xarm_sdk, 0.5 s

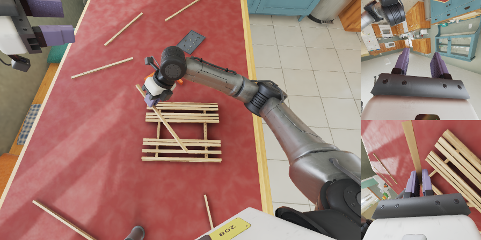R 499 -50 135, -1 55 -83, 22 -81 -54, 11. L 580 56 421, 12 -92 -38, 96 1 30, 50. Base. Head -26 69. Camera 210 -25 638, 32 -16 -93, -44 -90 0
right.set_servo_cartesian([499.3, -49.7, 135.1, -147.1, -6.7, 10.8])
right.set_gripper_position(96)
left.set_servo_cartesian([580.3, 56.5, 420.7, 142.2, 61.2, 56.2])
left.set_gripper_position(449)
base.move(0.0, 0.0, 0.0)
head.move(-26.3, 68.8)

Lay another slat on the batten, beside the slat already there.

right.set_servo_cartesian([449.2, -65.6, 83.6, -175.1, -5.8, 51.1])
right.set_gripper_position(0)
left.set_servo_cartesian([580.4, 56.5, 420.8, 142.2, 61.2, 56.2])
base.move(-0.1, -0.1, 0.0)
